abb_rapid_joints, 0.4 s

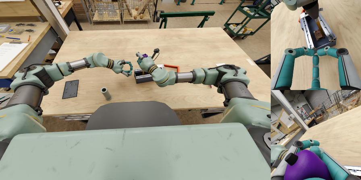R joints 65 39 -97 120 -15 -63 -89, 575 -38 184, 86 50 -5, 18 -40 -90, 11, tips 0 3 136, -13 -8 57, 19 -13 85. L joints 68 35 -89 90 -78 40 -147, 537 3 69, 10 -81 -58, -98 -17 7, 8, tips 0 12 133, 10 -6 133, -10 -6 132. Torso joints 323. Base. Camera 92 -3 580, 49 -2 -87, -5 -100 0
T_ROB_R: MoveAbsJ [65.4,39.2,-97.4,119.7,-14.8,-63.5,-88.9], vmax, fine, tool0;
T_ROB_R: g_MoveTo 11.2;
T_ROB_R: Set_thumb [0.0,2.5,136.3];
T_ROB_R: Set_index [-13.4,-8.0,56.8];
T_ROB_R: Set_middle [18.7,-12.7,85.0];
T_ROB_L: MoveAbsJ [68.4,35.2,-88.6,89.7,-78.2,40.1,-146.5], vmax, fine, tool0;
T_ROB_L: g_MoveTo 7.6;
T_ROB_L: Set_thumb [0.0,12.2,132.8];
T_ROB_L: Set_index [10.0,-6.0,132.8];
T_ROB_L: Set_middle [-9.9,-6.0,132.4];
Set_torso [323.2];
Set_base [0.0,0.0,0.0];

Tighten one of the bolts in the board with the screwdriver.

T_ROB_R: MoveAbsJ [68.0,39.5,-97.7,121.3,-11.7,-64.5,-89.4], vmax, fine, tool0;
T_ROB_R: g_MoveTo 0.0;
T_ROB_R: Set_thumb [0.0,5.1,134.9];
T_ROB_R: Set_index [13.6,13.0,19.8];
T_ROB_R: Set_middle [-21.0,0.5,21.7];
T_ROB_L: MoveAbsJ [68.5,35.2,-88.7,89.9,-78.3,40.0,-146.3], vmax, fine, tool0;
T_ROB_L: g_MoveTo 7.3;
T_ROB_L: Set_thumb [0.0,11.4,132.9];
T_ROB_L: Set_index [10.2,-5.4,132.6];
T_ROB_L: Set_middle [-10.0,-6.1,132.4];
Set_base [0.1,-0.2,0.0];
